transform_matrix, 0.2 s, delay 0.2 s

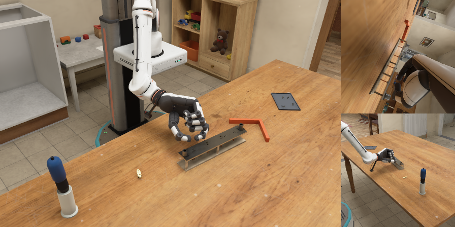R 731 -363 76, 82 -48 -31, 50 86 0, 0, tips 24 51 155, 26 83 156, 9 62 105, -14 57 93, -31 56 84. Base. Camera 1260 -989 717, -60 58 -55, 69 72 1
matrix: -0.270 0.502 0.822 0.731 0.159 0.865 -0.476 -0.363 -0.950 0.002 -0.314 0.076; gripper: 0.000; thumb: 0.024 0.051 0.155; index: 0.026 0.083 0.156; middle: 0.009 0.062 0.105; ring: -0.014 0.057 0.093; little: -0.031 0.056 0.084
base: 0.000 0.000 0.000

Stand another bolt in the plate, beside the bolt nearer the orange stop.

matrix: -0.270 0.502 0.822 0.730 0.159 0.865 -0.476 -0.364 -0.950 0.002 -0.313 0.077; thumb: 0.024 0.051 0.154; middle: 0.009 0.062 0.106; little: -0.030 0.056 0.084
base: 0.006 0.004 0.000
